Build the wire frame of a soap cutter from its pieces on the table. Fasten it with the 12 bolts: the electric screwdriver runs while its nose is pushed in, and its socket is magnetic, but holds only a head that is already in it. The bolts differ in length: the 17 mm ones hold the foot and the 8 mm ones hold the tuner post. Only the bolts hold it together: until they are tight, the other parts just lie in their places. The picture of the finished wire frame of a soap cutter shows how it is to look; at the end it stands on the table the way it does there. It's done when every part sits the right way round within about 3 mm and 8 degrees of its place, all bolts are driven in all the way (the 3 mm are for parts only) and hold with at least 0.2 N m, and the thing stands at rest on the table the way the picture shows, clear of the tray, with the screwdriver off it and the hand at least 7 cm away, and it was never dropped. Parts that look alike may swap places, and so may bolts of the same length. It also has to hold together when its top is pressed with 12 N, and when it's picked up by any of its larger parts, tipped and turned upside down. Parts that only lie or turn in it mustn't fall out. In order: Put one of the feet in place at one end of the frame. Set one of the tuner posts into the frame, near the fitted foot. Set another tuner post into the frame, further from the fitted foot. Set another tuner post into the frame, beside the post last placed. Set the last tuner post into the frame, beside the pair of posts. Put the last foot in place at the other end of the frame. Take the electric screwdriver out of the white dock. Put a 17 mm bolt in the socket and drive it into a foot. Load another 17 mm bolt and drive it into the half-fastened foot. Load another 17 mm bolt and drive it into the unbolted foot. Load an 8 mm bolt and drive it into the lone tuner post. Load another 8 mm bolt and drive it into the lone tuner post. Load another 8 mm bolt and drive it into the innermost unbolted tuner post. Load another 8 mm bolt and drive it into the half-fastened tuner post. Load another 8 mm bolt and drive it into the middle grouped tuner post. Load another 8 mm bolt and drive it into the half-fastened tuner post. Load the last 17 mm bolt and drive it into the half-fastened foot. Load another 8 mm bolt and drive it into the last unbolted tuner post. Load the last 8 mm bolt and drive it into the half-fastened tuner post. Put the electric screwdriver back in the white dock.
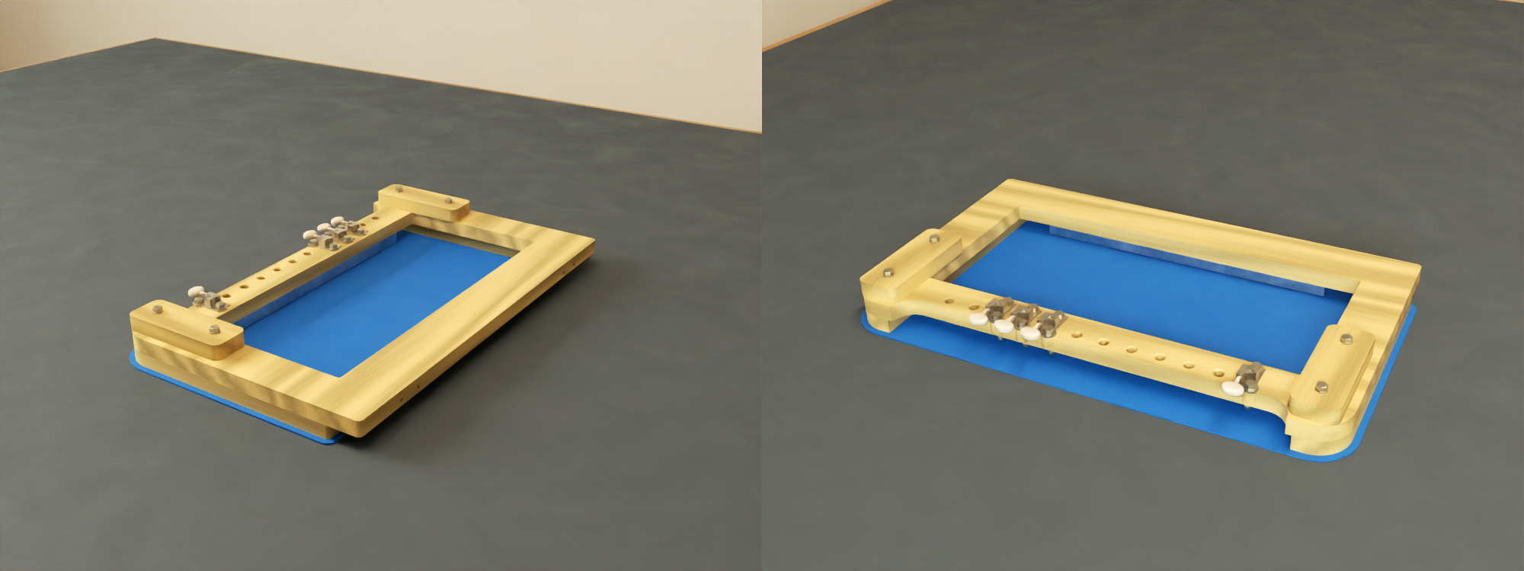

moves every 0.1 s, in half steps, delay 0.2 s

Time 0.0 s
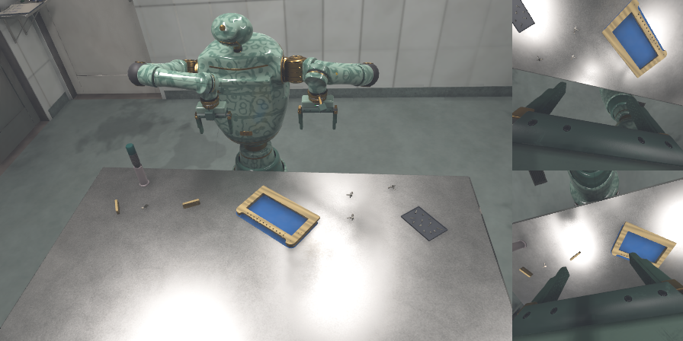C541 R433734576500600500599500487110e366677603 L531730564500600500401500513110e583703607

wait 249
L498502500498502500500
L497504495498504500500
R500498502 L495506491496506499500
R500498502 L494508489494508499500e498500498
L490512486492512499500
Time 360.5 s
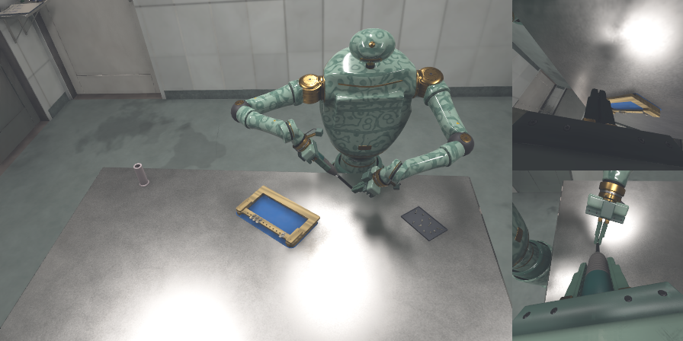C541 R540765549566575487501483401036e457734610 L565796544440572535465516408002e664756555

hold
R502498502502504498500
R501498504513514496500
R503498505521524495500
R504498503525528494500
R504498503525528494500
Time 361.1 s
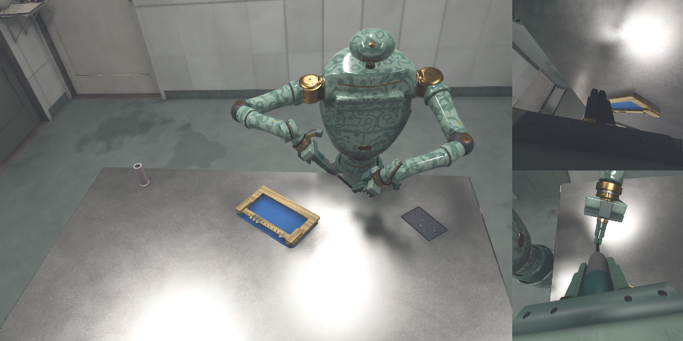C541 R540765549566574487493489401036e457734611 L565795544440572535465516408002e664756555

R502498502525530494500
R502500502525530494500
R502500502525528494500
R502500500525528494500
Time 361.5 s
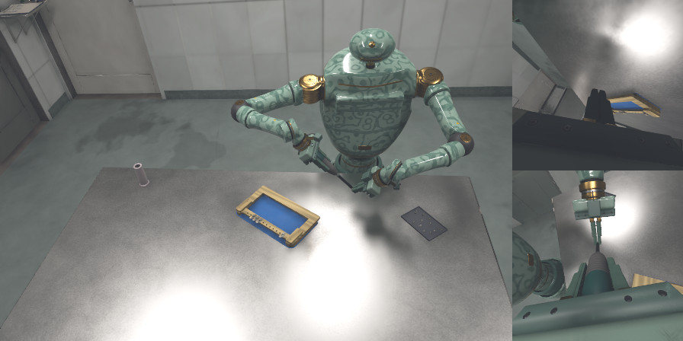C541 R540765549565575487471508405036e457734611 L565795544440572535465516408002e664756555

R502498500525528494500
R502496500525528494500
R502496500523528494500
R504496503523528494500
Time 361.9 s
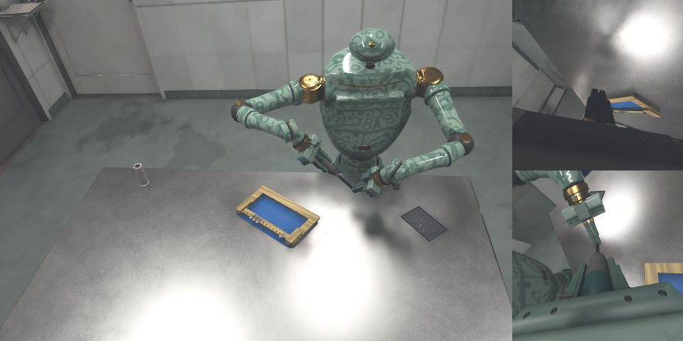C541 R540766549565575487453527416036e457735610 L565795544440571535465516408002e664756555

R504498503525528494500
R503498505525528494500
R501500504525528494500
R502500502525528494500
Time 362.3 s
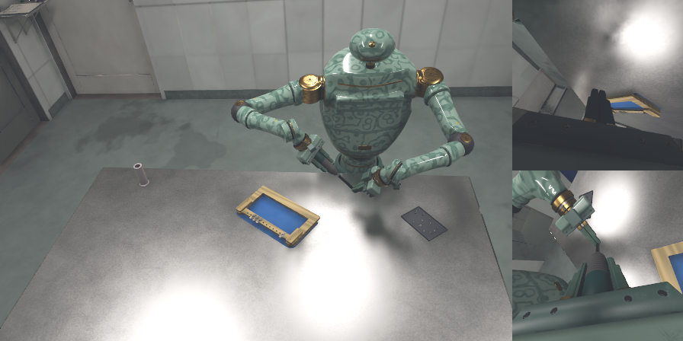C541 R541765549565575487437543435036e457735610 L565795544440571535465516408002e664756555

R500500500525528494500
R502498500525528494500
R502498500525528494500
R504498501525528494500
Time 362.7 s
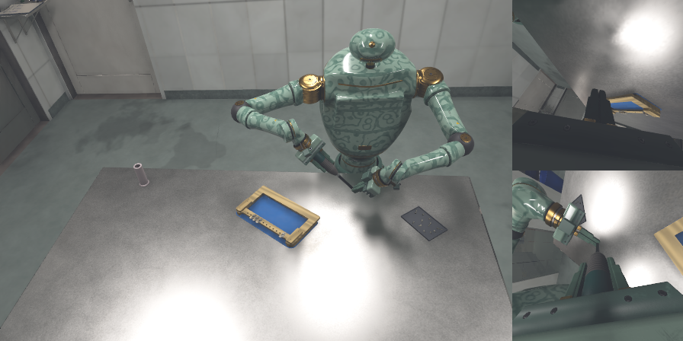C541 R541766549565575486427555459036e457735610 L565796544440572535465516408002e664756555

R504498503525528494500
R504498503523528494500
R501498504525528494500
R502500502521524494500
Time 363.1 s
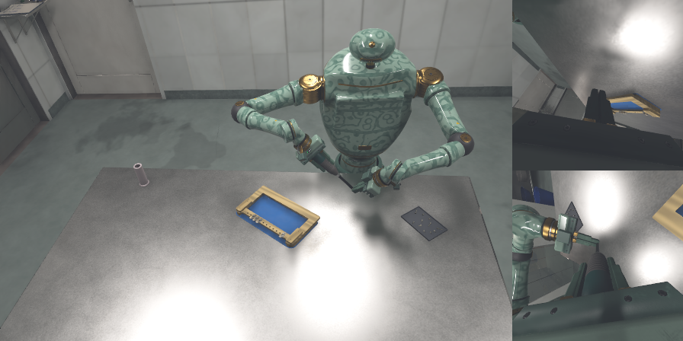C541 R541766548564575487423563487036e458735610 L565795544440572535465516408002e664756555

R504500503513514496500
hold
hold
hold
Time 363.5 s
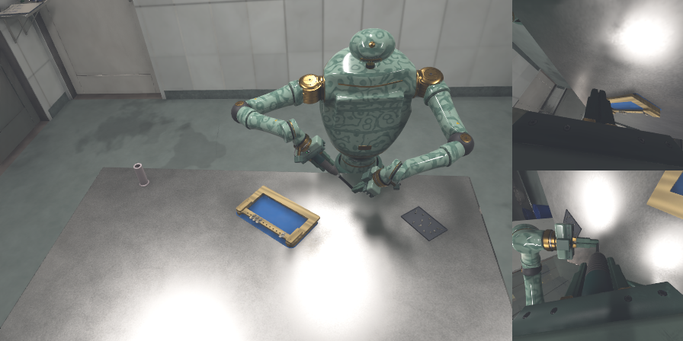C541 R541766548564576486424565506036e457735610 L565796544440572535465516408002e664756555

hold
hold
Re509550493
hold
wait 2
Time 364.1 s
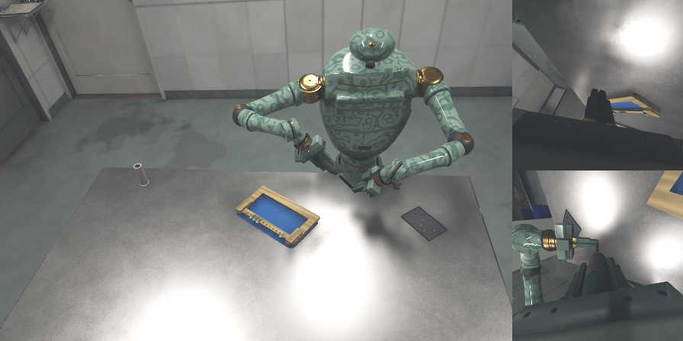C541 R541766548564576486424565506036e458738609 L565795544440572535465516408002e664755555

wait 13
L498498502500500500514
L498498502500500500513
hold
L502500500
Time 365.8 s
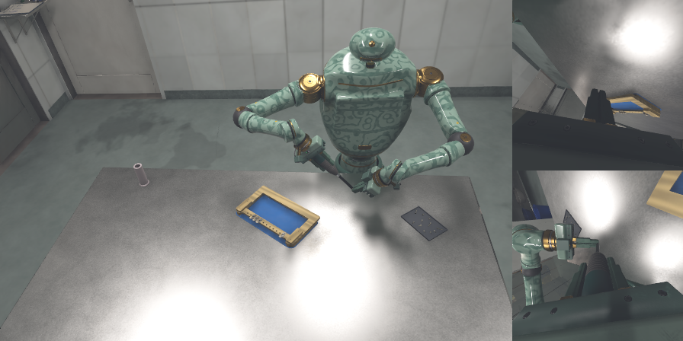C541 R541766548564576486424565506036e459741609 L565796544440572535465516408007e664755555

R498496502
R496494501 L502498500
R496492501 L502496500
R493488503 L505492497500498500500
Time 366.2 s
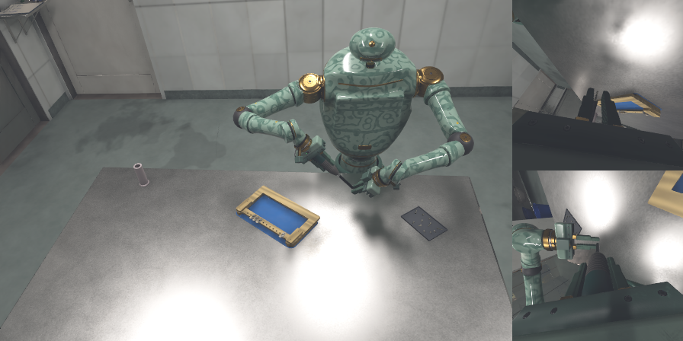C541 R541766549565575487425566506036e459741609 L565795544440572535465516408015e664755555

R489484502 L509492495502496498494
R482482497501500504500 L515492494507490493500
R472484487503500509500 L520494491512482488500
R462486471504500515500 L522498488517474483500
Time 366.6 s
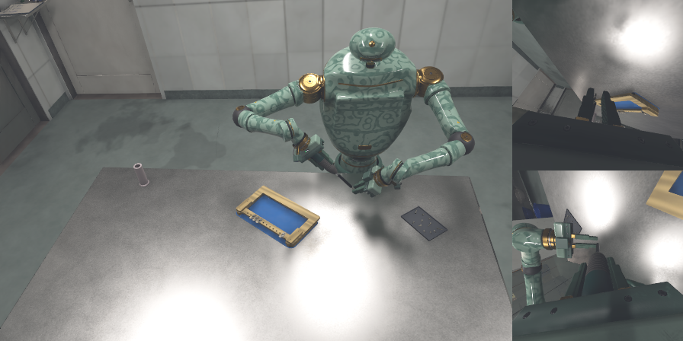C541 R539764549565575487425566505036e458740610 L566794543440572535466517407011e665755555

R455492456504500523500 L525504486522468477500
R449496441505500531500 L529506487525462474500
R443500429504502535500 L531506485525458474500
R438502424506502538500 L531506485525458474500
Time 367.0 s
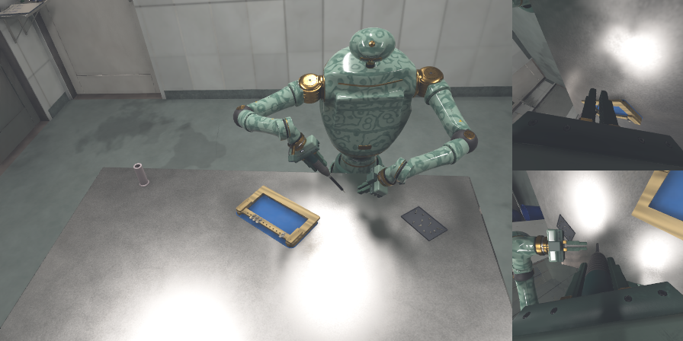C541 R531762543555583489418556507036e460738605 L570794541442575533487532406008e667752555

R436500422506500538500 L531508485525456474500
R435500418506500538500 L531508485525454474500
R438500421506500538500 L529506485525454474500
R445502430504500535500 L529506485523454473500
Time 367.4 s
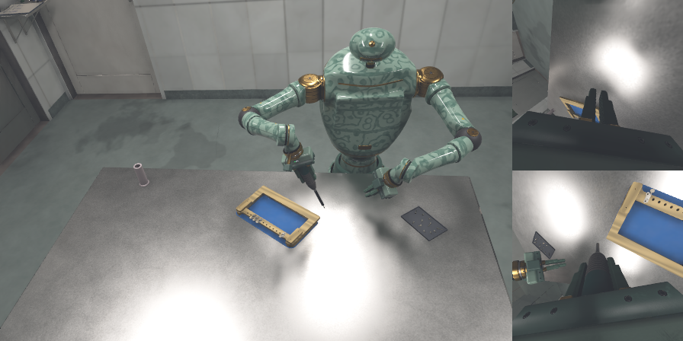C541 R518763527532595494406532509036e467731592 L577796537447580530524548416008e670750555

R451504441503500531500 L529508487520454475500
R463508457502500523500 L529506487520454475500
R476510472502500514500 L531506487520452475500
R488514486 L531506487520452477500
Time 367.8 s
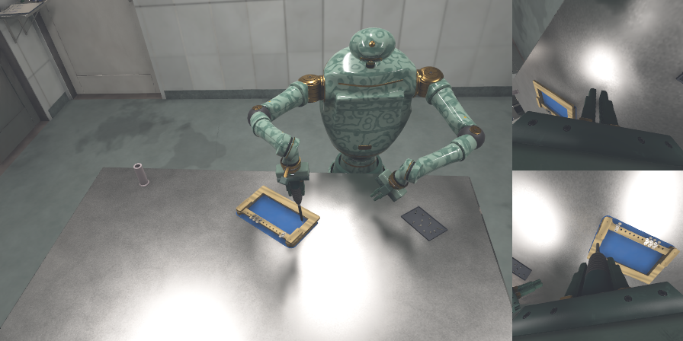C541 R506764511507600498401507510036e478723580 L583798533453584527560553440008e672748555

R497514495499500504500 L531508487518452477500
R500510502 L529508485518450477500
R500504502 L529506485518450479500
R500500502 L531506485516450478500
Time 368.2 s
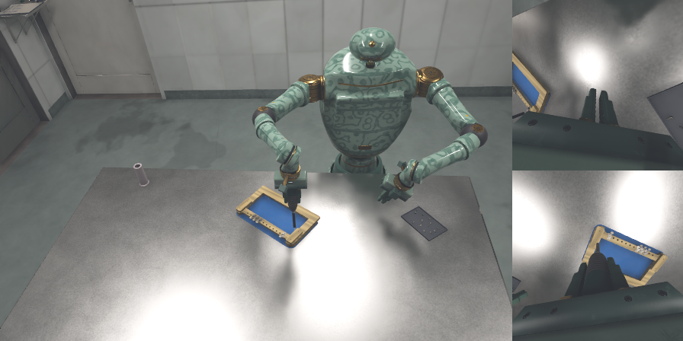C541 R503768507500600499400500510036e482723577 L590800530459588524585546474008e674746555

L531506487514448478500
L531506487514448478500
L531504487514448480500
L531504485513448482500
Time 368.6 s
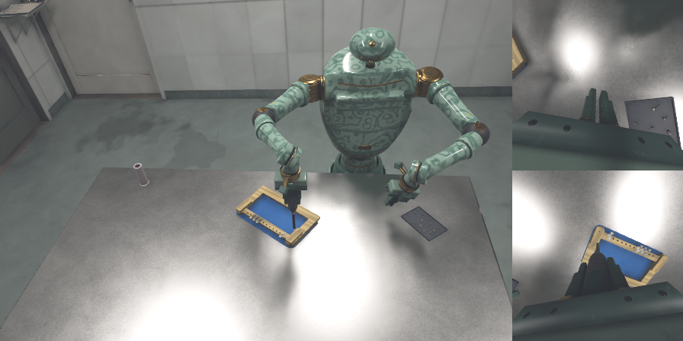C541 R503769507500600499400500510036e481723577 L597801527465592520594532514008e676745556

L529506487511448482500
L529508485511446482500
L529506485509446481500
L529506485509446481500
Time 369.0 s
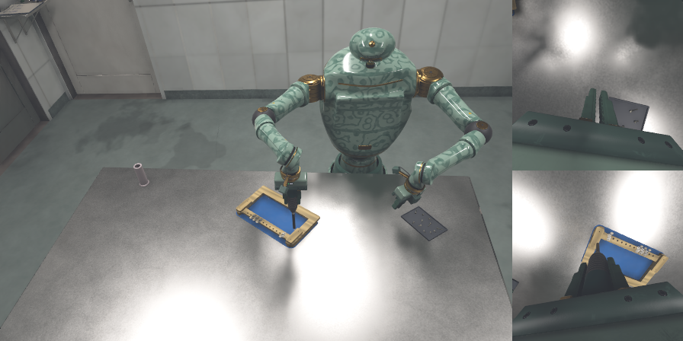C541 R503769507500600499400500510036e481723577 L603803524471594516584516552008e678744556

L529504487509446483500
L531506487507446483500
L533506485505446483500
L531506485505444485500
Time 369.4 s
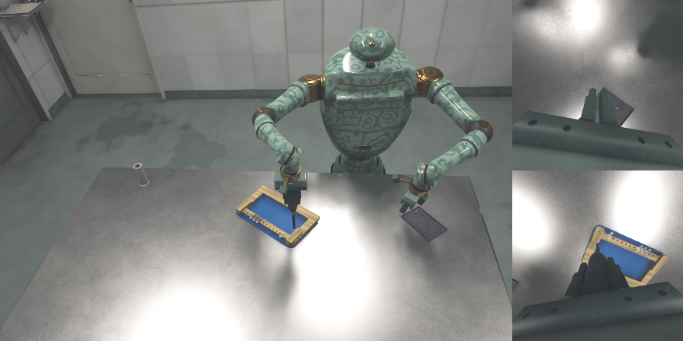C541 R503769507500600499400500510036e481723577 L609804520478597513557502582008e679744557

L531506485504444487500
L531506485504444487500
L529504485502444486500
L529504487500446486500
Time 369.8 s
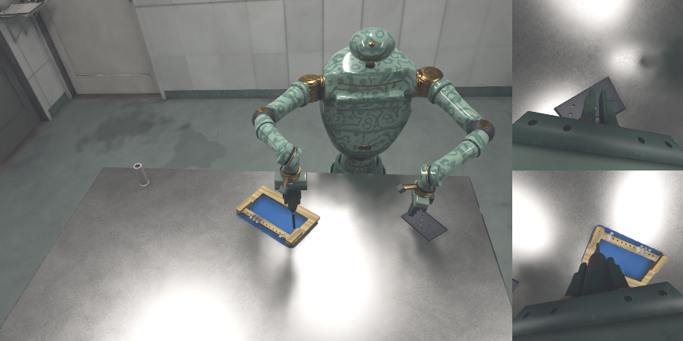C541 R503769507500600499400500510036e481723577 L616806517485598509518494598008e681744557

L529506487500444488500
L529506485500444488500
L531506485500444488500
L529506487498446489500
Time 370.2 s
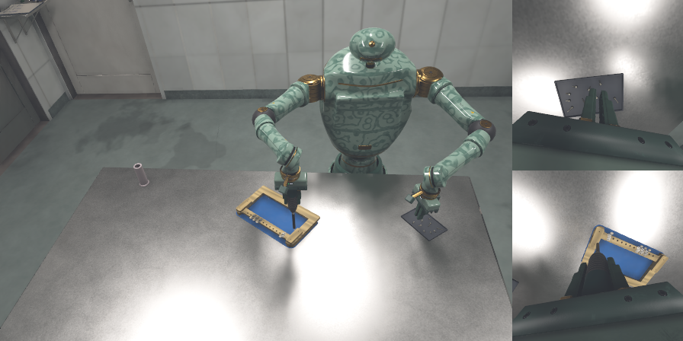C541 R503769507500600499400500510036e481723577 L622807514492600505475493597008e682745558

L526504488495452491500
L520502491497460493500
L513502494497470495500
L509502497499482496500
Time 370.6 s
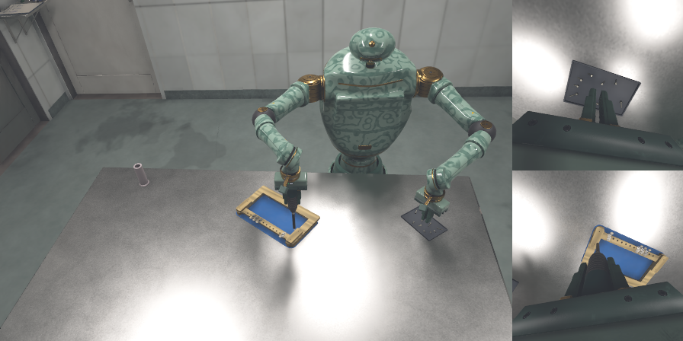C541 R503769507500600499400500510036e481723577 L629809510498600501439498579008e682746558

L506500499498490498500
hold
hold
hold
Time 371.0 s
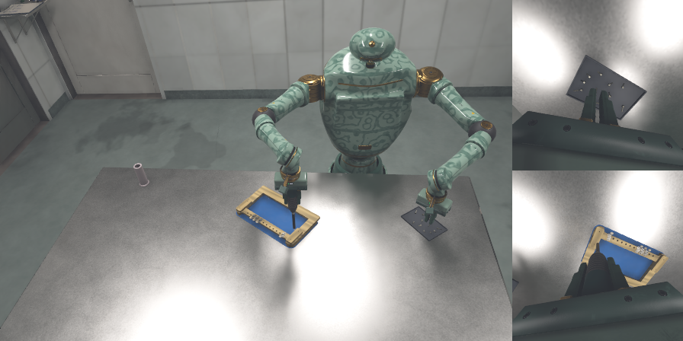C541 R503769507500600499400500510036e481723577 L631809509501600500427501568008e683746559

hold
hold
hold
hold
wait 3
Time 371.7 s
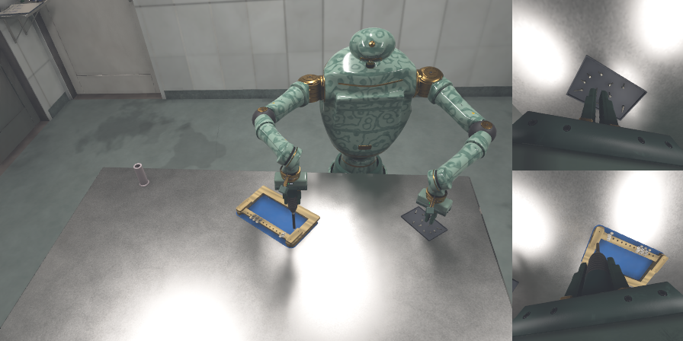C541 R503769507500600499400500510036e481723577 L631809509501600500427501568008e683746559

hold
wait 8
R508496503
R518498503
R520500503
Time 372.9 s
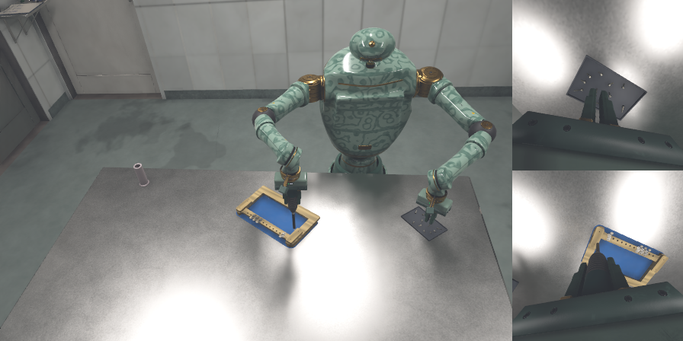C541 R503769507500600499400500510036e481723577 L631809509501600500427501568008e683746559

R514500502
R508500503
R504500503
hold
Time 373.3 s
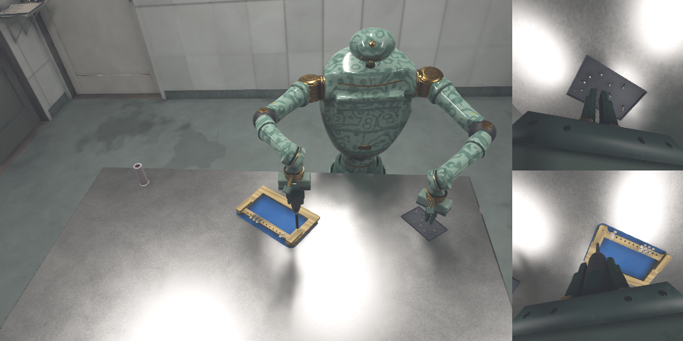C541 R506770507500600499400500510036e482724576 L631809509501600500427501568008e683746559

R500498500
hold
R502498502
hold
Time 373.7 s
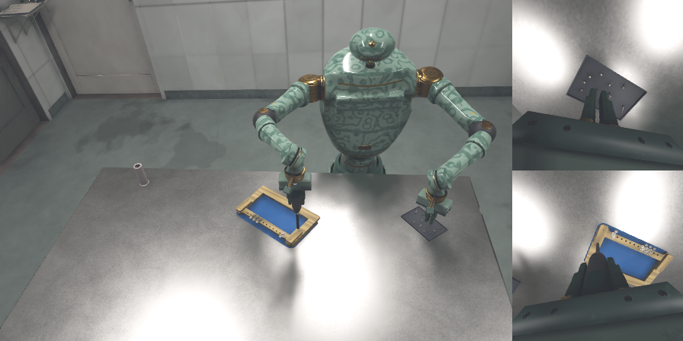C541 R507770507500600499400500510036e482724576 L631809509501600500427501568008e683746559

R501498504
R499498504
R495500503
R496498501
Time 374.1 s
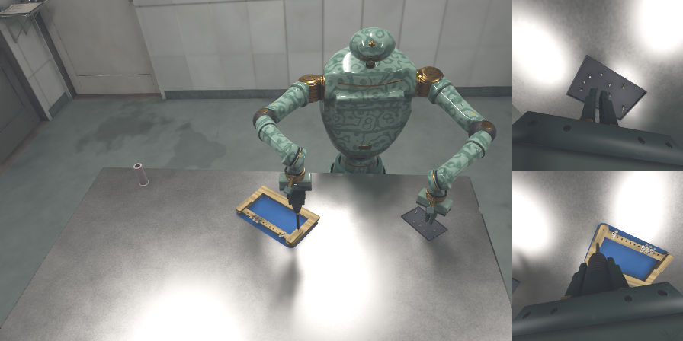C541 R507771507500600499400500510036e482724576 L631809509501600500427501568008e683746559

R498498498
R503498496
R504496499
R506496503
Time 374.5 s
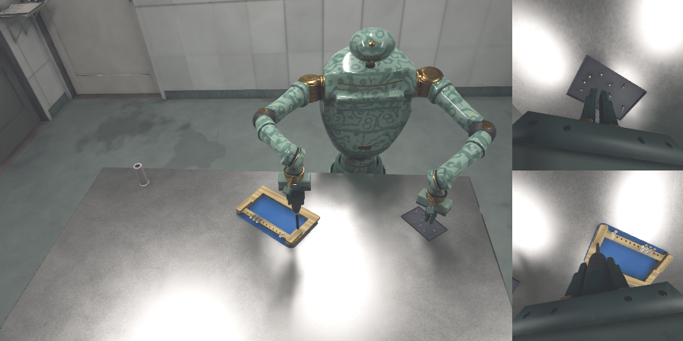C541 R506771507500600499400500510036e482724576 L631809509501600500427501568008e683746559

R505496507
R501498506
R497498506
R493498503
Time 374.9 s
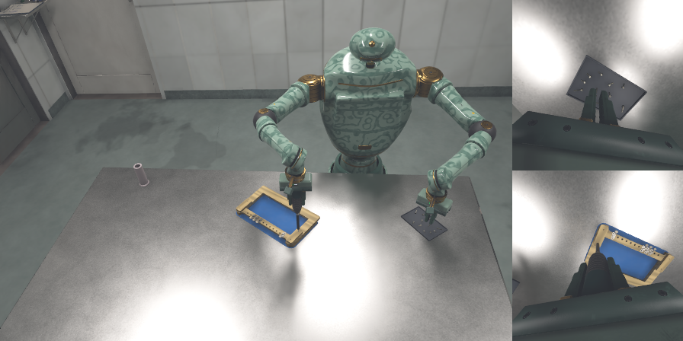C541 R507771507500600499400500510036e482724576 L631809509501600500427501568008e683746559

R494498499
R498498500
R504500501
hold
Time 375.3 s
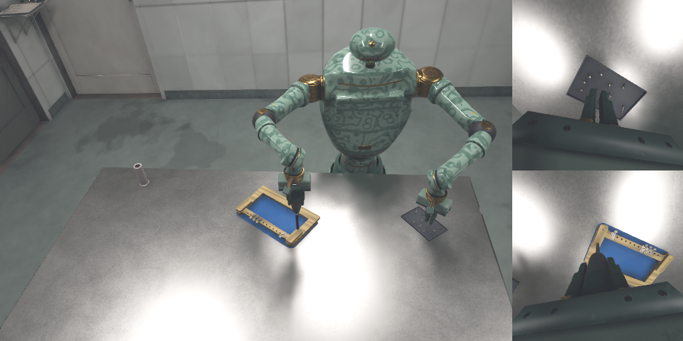C541 R506771507500600499400501510036e482725576 L631809509501600500427501568008e683746559

hold
hold
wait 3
Re500472502
hold
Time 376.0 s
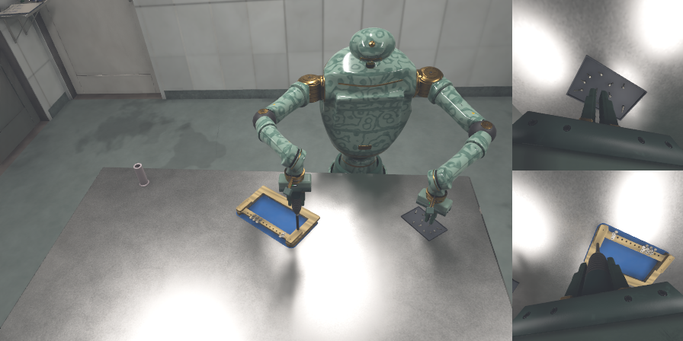C541 R506772507500600499400500510036e482725576 L631809509501600500427501568008e683746559

R500496502
R500500502
R500504502
hold
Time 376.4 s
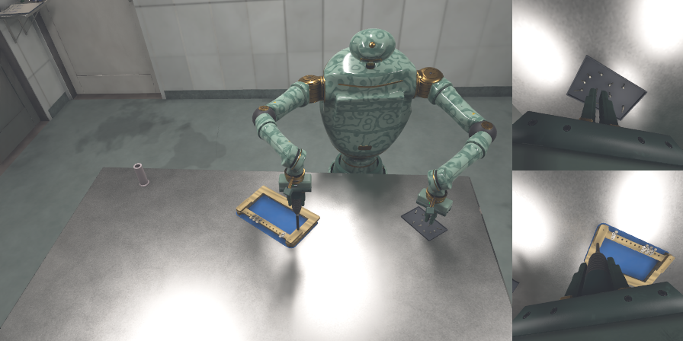C541 R507772507500600499400500510036e482722576 L631809509501600500427501568008e683747558

R502500500
R502500500
R504500503
R501500504
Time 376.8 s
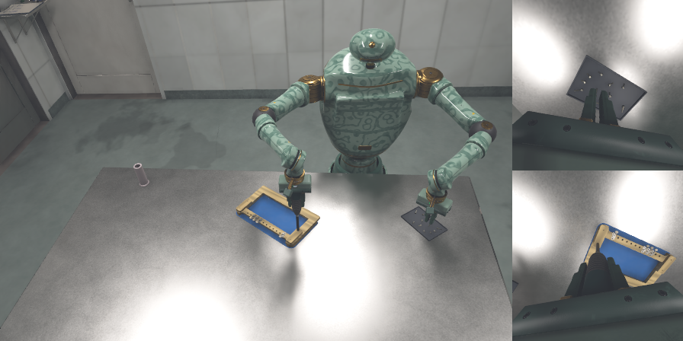C541 R507773507500600499400500510036e482722576 L631809509501600500427501568008e683747558

R499500506
R497498504
R496498501
hold
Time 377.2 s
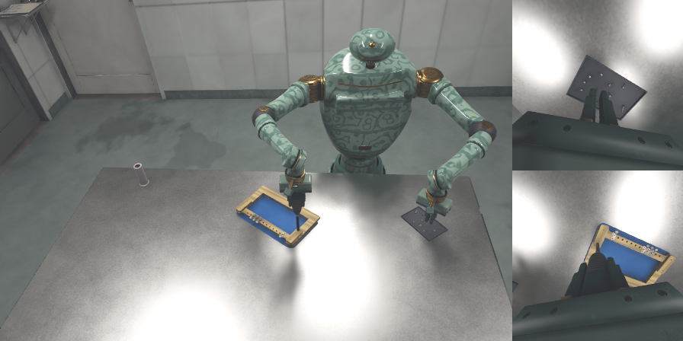C541 R507773508500600498400500510036e481722577 L631809509501600500427501568008e683747558

R500498498
R502498498
R504498499
R502498502
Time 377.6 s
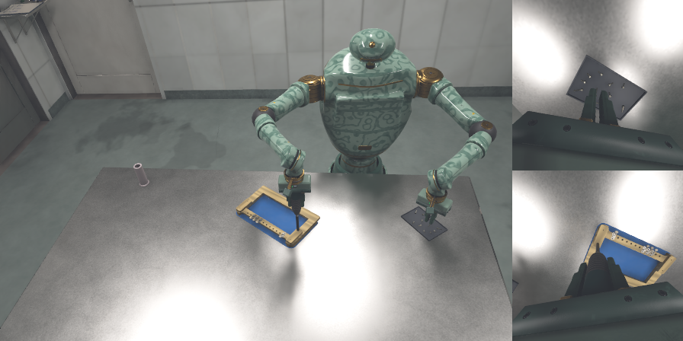C541 R506773507501600499400501510036e481722577 L631809509501600500427501568008e683747558

R501498504
R499498504
hold
hold
